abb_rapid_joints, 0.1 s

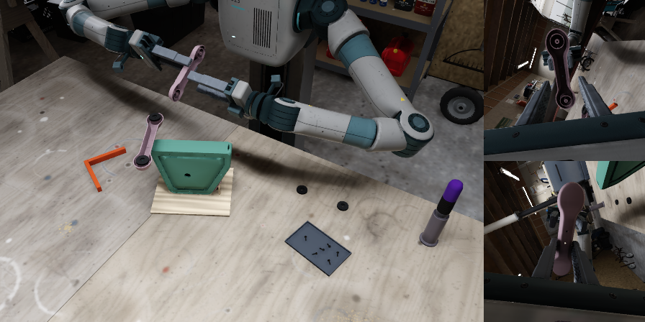R joints 70 54 -72 131 -36 19 -121, 459 1 325, 0 100 0, -50 0 -87, 29. L joints 55 56 -55 124 -37 32 -123, 489 48 304, 0 -100 0, -50 0 -86, 55. Torso joints 610. Base. Camera 1268 665 976, -61 -37 -70, -53 85 0
T_ROB_R: MoveAbsJ [70.0,54.3,-71.8,130.5,-35.7,18.5,-120.8], vmax, fine, tool0;
T_ROB_R: g_MoveTo 28.8;
T_ROB_L: MoveAbsJ [55.3,55.5,-55.5,123.9,-36.9,32.1,-122.8], vmax, fine, tool0;
T_ROB_L: g_MoveTo 55.1;
Set_torso [609.7];
Set_base [0.0,0.0,0.0];

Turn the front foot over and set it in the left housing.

T_ROB_R: MoveAbsJ [70.5,54.3,-71.8,130.6,-35.6,18.5,-120.6], vmax, fine, tool0;
T_ROB_R: g_MoveTo 18.8;
T_ROB_L: MoveAbsJ [58.6,54.0,-58.6,124.7,-39.0,29.2,-120.3], vmax, fine, tool0;
Set_torso [607.3];
